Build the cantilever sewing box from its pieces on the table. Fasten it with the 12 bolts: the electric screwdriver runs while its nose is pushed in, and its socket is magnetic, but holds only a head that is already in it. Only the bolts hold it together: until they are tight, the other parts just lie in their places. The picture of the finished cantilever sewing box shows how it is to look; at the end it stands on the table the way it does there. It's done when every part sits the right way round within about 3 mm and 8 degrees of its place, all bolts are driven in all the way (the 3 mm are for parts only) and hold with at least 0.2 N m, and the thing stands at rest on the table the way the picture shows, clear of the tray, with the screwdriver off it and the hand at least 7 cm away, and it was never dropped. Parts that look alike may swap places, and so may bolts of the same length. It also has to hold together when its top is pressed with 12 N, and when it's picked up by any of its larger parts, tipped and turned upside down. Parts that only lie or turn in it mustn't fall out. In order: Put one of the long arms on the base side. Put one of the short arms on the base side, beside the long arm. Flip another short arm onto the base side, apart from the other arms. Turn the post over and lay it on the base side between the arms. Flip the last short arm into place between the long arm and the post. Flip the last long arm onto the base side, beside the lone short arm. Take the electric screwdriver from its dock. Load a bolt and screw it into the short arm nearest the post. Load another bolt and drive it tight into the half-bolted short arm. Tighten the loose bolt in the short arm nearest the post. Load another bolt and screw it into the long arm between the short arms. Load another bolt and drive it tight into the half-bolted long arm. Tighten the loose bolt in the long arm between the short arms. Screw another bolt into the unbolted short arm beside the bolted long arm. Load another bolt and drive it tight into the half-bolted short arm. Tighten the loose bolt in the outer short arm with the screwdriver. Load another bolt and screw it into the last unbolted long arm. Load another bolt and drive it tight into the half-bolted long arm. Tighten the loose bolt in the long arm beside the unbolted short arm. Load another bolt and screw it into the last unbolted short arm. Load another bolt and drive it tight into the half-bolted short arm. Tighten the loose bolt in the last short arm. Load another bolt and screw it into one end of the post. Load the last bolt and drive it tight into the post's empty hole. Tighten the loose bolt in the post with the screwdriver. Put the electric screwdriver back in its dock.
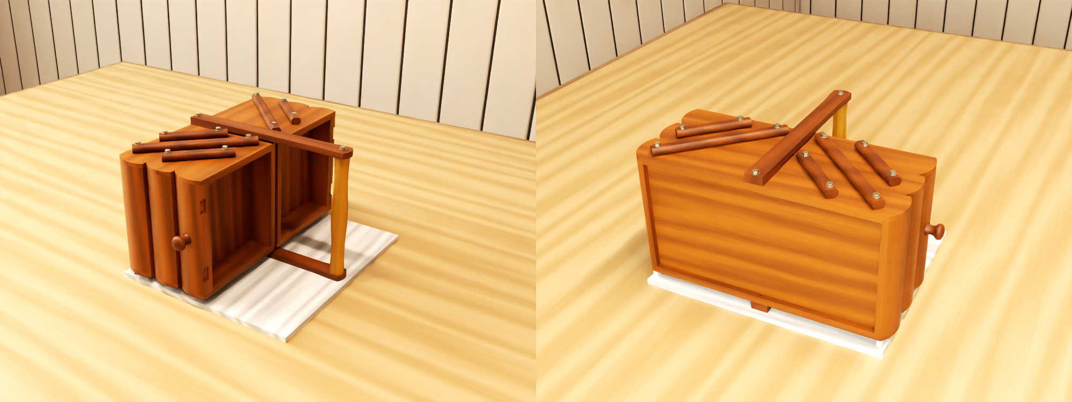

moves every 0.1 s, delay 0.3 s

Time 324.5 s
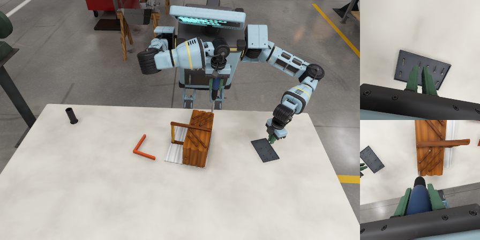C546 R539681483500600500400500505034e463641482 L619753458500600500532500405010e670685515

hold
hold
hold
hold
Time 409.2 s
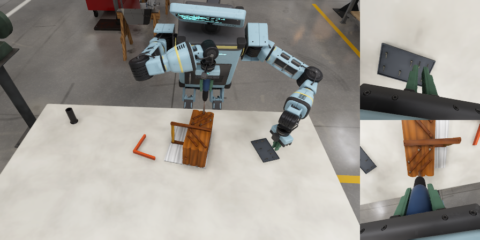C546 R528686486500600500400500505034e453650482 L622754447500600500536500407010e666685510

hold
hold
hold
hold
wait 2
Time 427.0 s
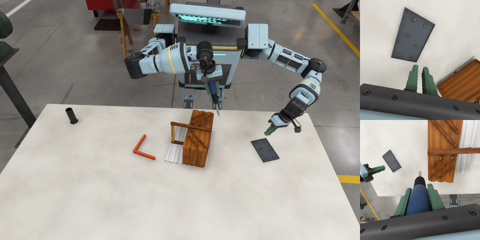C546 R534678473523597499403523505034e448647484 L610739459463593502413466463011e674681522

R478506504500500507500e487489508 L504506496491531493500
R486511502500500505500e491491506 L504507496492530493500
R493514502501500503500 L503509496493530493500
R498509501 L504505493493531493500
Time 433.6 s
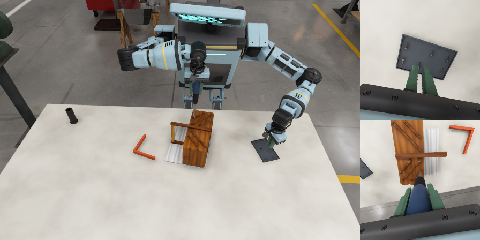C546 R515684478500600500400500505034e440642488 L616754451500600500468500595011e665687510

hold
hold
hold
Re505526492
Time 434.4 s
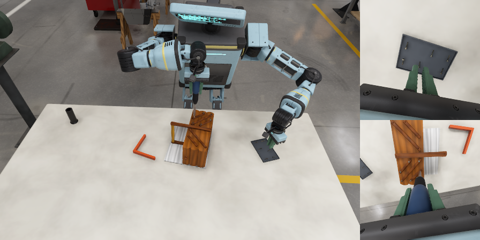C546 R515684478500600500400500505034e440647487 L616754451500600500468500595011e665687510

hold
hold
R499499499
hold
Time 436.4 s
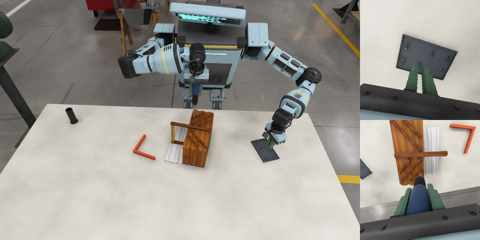C546 R514686478501600500400501505034e440650486 L616754451500600500468500595011e665687510

Re506518495
hold
hold
hold
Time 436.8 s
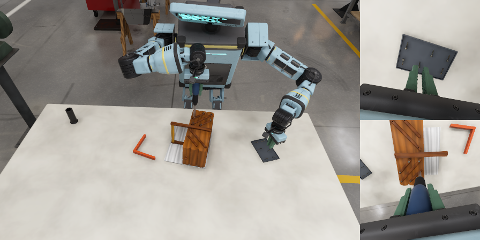C546 R515686478501600500400501505034e440650486 L616754451500600500468500595011e665687510

R500499500
hold
hold
R500500500
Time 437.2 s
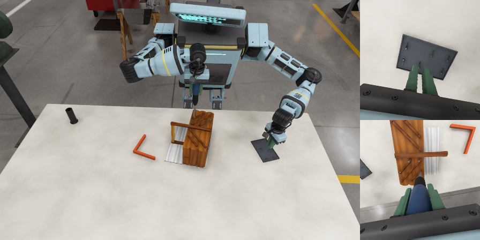C546 R515686478500600500400500505034e442655485 L616754451500600500468500595011e665687510

R501500499
R501500499
R501500499
R501500499
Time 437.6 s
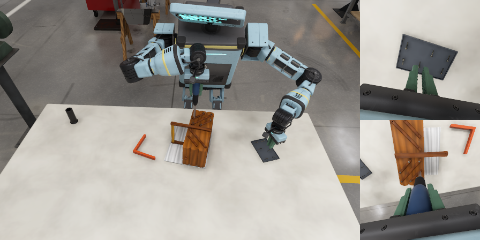C546 R515686478500600500400500505034e442655485 L616754451500600500468500595011e665687510

R501501499
R500501501
R499500502
R498500503
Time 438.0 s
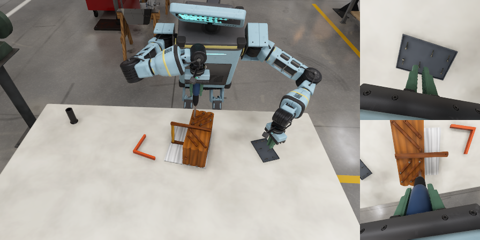C546 R515686477500600500400500505034e442655485 L616754451500600500468500595011e665687510

hold
hold
R500499498
hold
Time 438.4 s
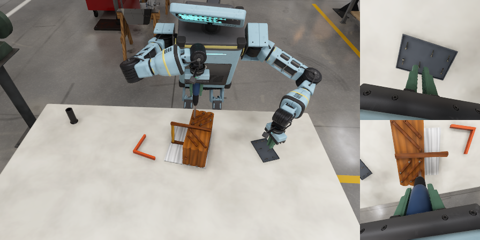C546 R515686478500600500400500505034e442655485 L616754451500600500468500595011e665687510

R500500498
R500500499
R501500500
R500500501
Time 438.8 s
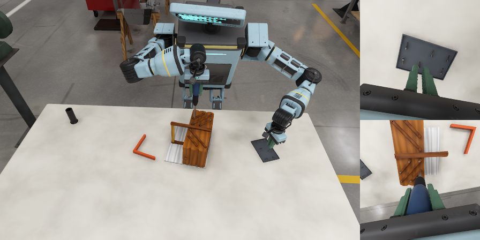C546 R515686478500600500400500505034e442655485 L616754451500600500468500595011e665687510

hold
R500500500
hold
Re506515497
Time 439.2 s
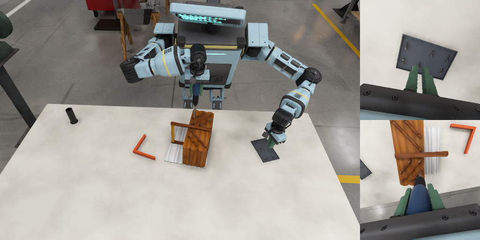C546 R515686478500600500400500505034e442655485 L616754451500600500468500595011e665687510

hold
hold
hold
hold
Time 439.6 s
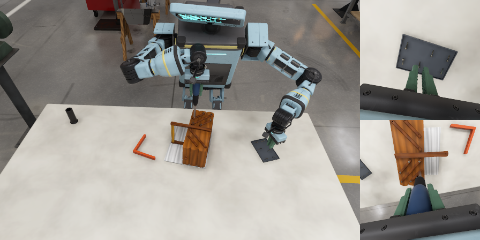C546 R515686478500600500400500505034e443658484 L616754451500600500468500595011e665687510

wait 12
L500501500
R500501500 L500507500
R500503500e497495501 L501514500
R500504500e496492502 L501516501
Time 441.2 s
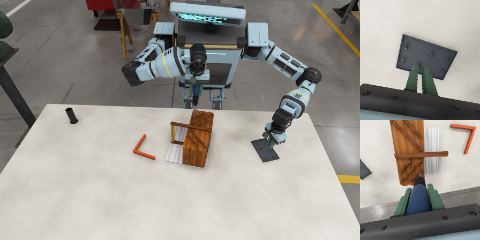C546 R515686478500600500400500505034e443659484 L616754451500600500468500595011e665687510

R500504500e496492502 L501515501
L501512500499500500500
Re497493501 L500512500
R500503500e497491502 L500509499
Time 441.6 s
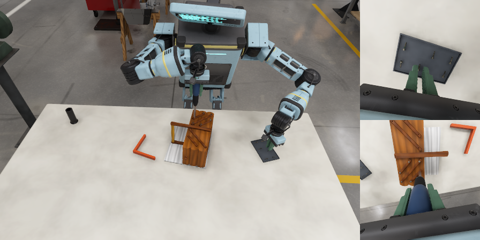C546 R515687478500600500400500505034e442657484 L616759451500600500468500595011e664689510

Re497492502 L500508500
Re497492503 L501504499
Re497493502
hold
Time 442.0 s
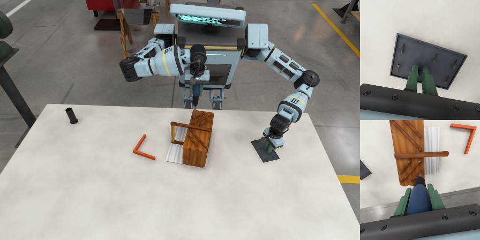C546 R515687478500600500400500505034e441654485 L617764451500600499468500595011e664691510

Re498495502
hold
hold
hold
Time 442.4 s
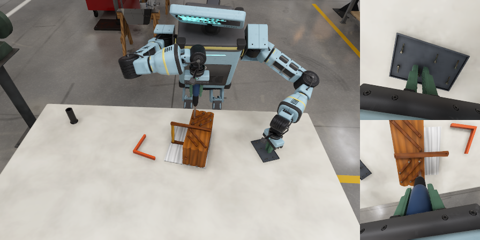C546 R515687478500600500400500505034e440651486 L617765452500600500468500595011e664692510

hold
R500503500
hold
hold
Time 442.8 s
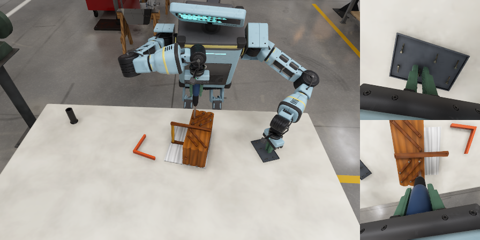C546 R515687478500600500400500505034e440649486 L617765451500600500468500595011e663691510

R500503500
hold
hold
hold
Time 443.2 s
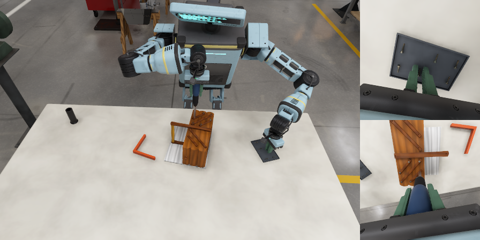C546 R515687478500600500400500505034e440649486 L617765451500600499468500595011e663691510

hold
hold
hold
hold
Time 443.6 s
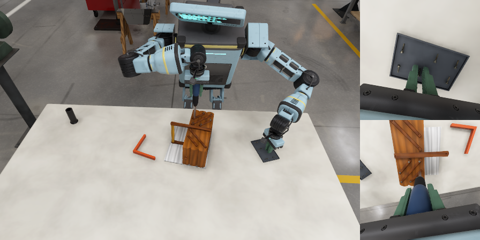C546 R515687478500600500400500505034e440649486 L617765451500600499468500595011e663691510

hold
hold
hold
hold
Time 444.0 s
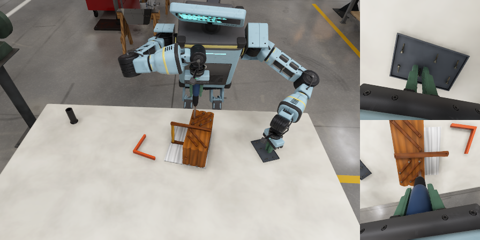C546 R515687478500600500400500505034e440649486 L617765451500600499468500595011e663691510

R500503500
hold
R500503500 L501501501
hold
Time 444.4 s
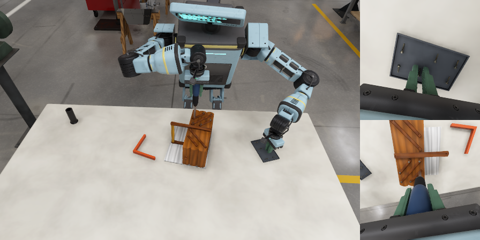C546 R515687478500600500400500505034e440649486 L617765451500600499468500595011e663691510

R500503500
L500501500500500500489
hold
R500503500
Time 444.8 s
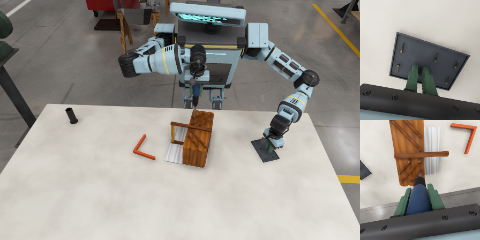C546 R515688478500600500400500505034e440649486 L617765452500600499468500595011e664691510

hold
R500503500
hold
R500503500
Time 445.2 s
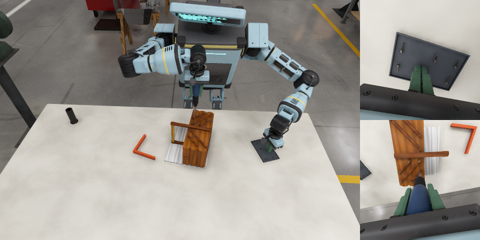C546 R515688478500600500400500505034e440649486 L617765452500600499468500595001e664691510

hold
R500503500
L500499500
L500496500
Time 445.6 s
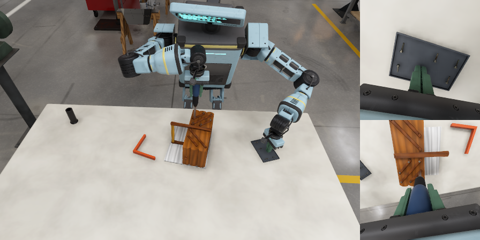C546 R515688478500600500400500505034e440649486 L617765452500600499468500595001e664691510

R500503500 L500491499
L500487499
L501490499
R500503500
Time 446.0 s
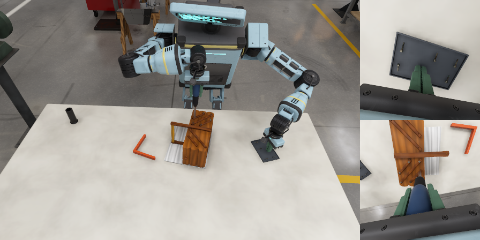C546 R515688478500600500400500505034e440650486 L617764452500600499468500595001e664691510

L500500500
hold
R500503500
hold
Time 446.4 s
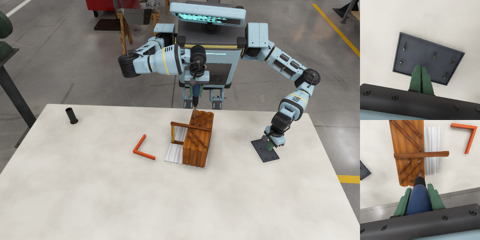C546 R515688478500600500400500505034e440650486 L617761452500600499468501595001e664689510

hold
R500503500500502500500
hold
hold
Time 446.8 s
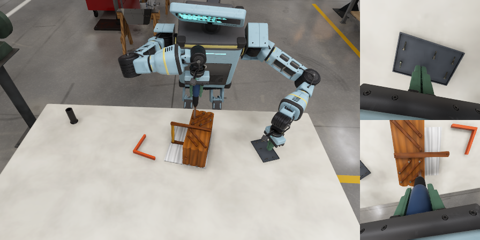C546 R515688478500600500400500504034e440650486 L617761452500600499468501595001e664689510

hold
hold
R500504500
hold
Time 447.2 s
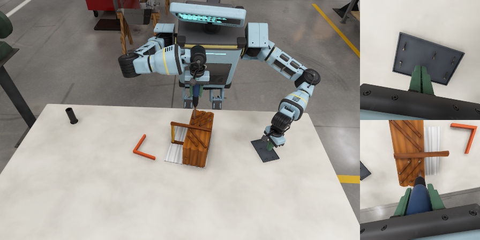C546 R515688478500600500400500505034e440650486 L617761452500600499468500595001e664689510

hold
hold
hold
hold
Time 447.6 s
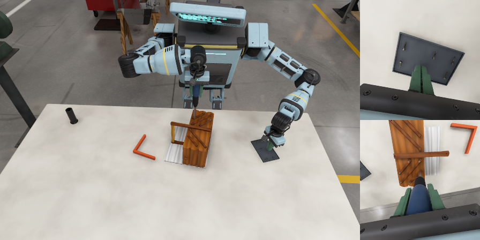C546 R515689478500600499400500505034e440650486 L617761452500600499468500595001e664689510

hold
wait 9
R500501500
R500498500
R500494500e499493501
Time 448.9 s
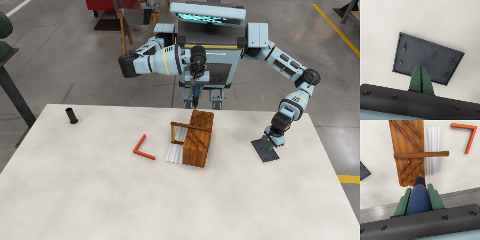C546 R515689478500600499400500505034e440650486 L617761452500600499468500595002e664689510

R500490500e500487503
R506486503e504481503
R513486508 Le500499499
R518496512e516490496
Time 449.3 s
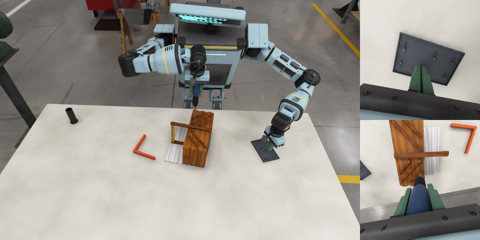C546 R515688478500600500400500505034e440649486 L617761452500600500468500595002e665690510

R521496512
R520495511 L500496498
R516503510
R512503507
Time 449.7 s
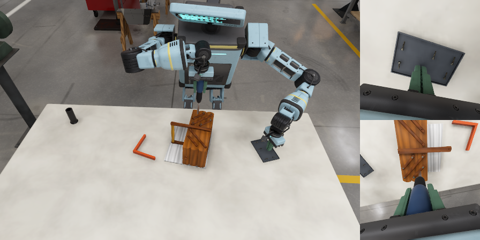C546 R521683482500600499400500505034e444643486 L617760451500600499468501595002e664689510

R507505505
R503505503
hold
hold
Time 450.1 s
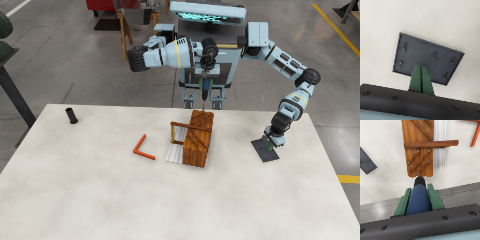C546 R527684485500600500400500505034e451641484 L617760452500600499468500595002e664688510

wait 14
R501500500
R501501501
R500501501
R500501501
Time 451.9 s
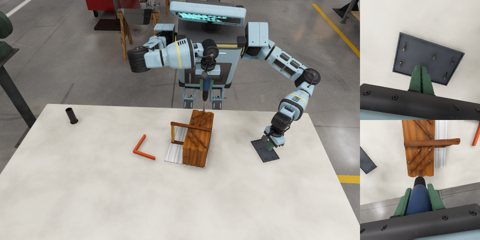C546 R528685486500600500400500505034e451641484 L617760452500600499468500595002e664688510

R500502500
R500502500
R500501500
R500499500
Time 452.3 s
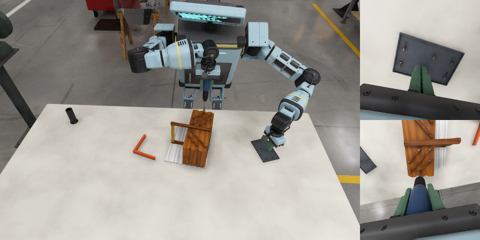C546 R528686486500600500400500505034e451642484 L617760452500600499468500595002e664688510

hold
hold
hold
hold
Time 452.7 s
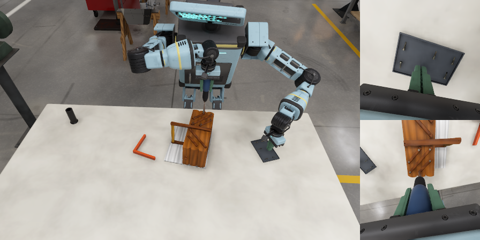C546 R528687486500600500400500505034e451642484 L617761452500600499468500595002e664688510

hold
hold
hold
hold
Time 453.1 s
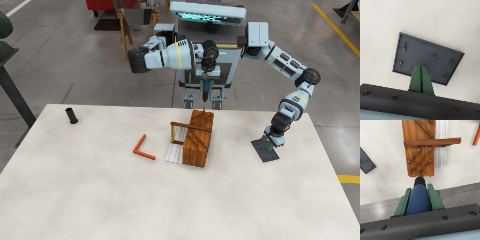C546 R528687486500600500400500505034e451642484 L617761452500600499468500595002e664688510

R500500500
R500501500
R500503500
R500504500
